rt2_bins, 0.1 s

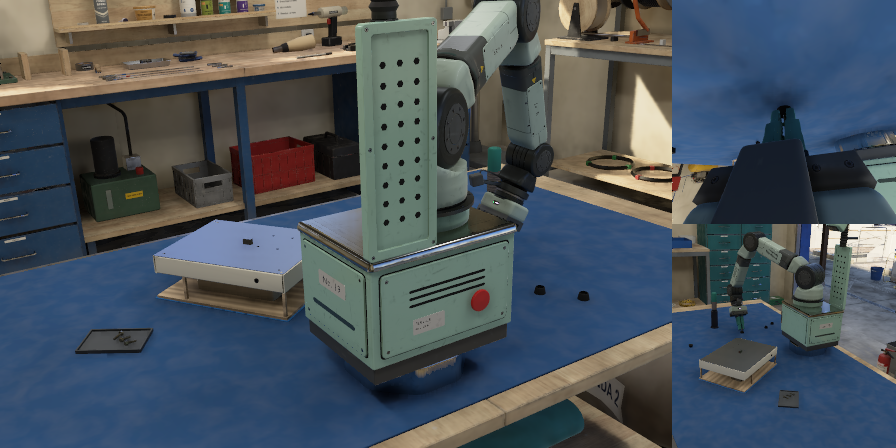R 226 -352 28, 4 52 -85, -100 7 0, 8. Camera -847 588 608, 82 -46 -34, -50 -86 -5

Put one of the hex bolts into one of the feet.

0 128 129 128 128 128 128 255
